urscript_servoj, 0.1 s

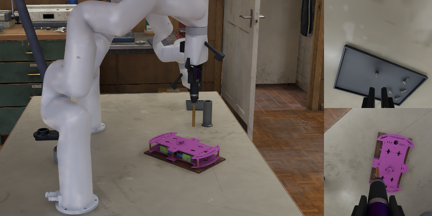R joints 36 12 7 91 -1 78 78, 461 29 295, -2 1 -100, -59 -81 0, 31. L joints 6 29 -36 120 42 27 139, 545 601 59, 24 8 -97, -32 95 0, 9. Camera 208 -1636 709, 8 95 -30, 100 -8 0
servoj([0.6211, 0.2143, 0.1190, 1.5837, -0.0120, 1.3539, 1.3683]) # right
rq_move(165) # right
servoj([0.1063, 0.4992, -0.6198, 2.0953, 0.7299, 0.4669, 2.4180]) # left
rq_move(229) # left

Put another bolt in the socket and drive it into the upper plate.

servoj([0.6212, 0.2141, 0.1190, 1.5813, -0.0123, 1.3563, 1.3692]) # right
rq_move(200) # right
servoj([0.1069, 0.4973, -0.6201, 2.0964, 0.7291, 0.4670, 2.4171]) # left
rq_move(228) # left
